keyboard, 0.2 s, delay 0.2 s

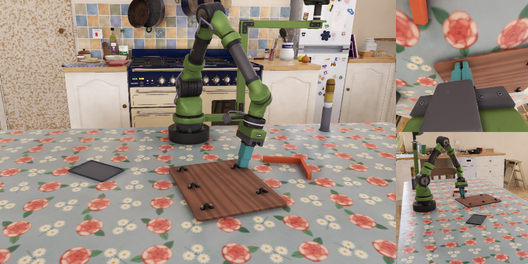R 146 407 948, -21 98 -7, 31 0 -95, 6. Camera 433, 0 31 95, 100 -1 0

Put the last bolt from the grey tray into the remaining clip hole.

> z15
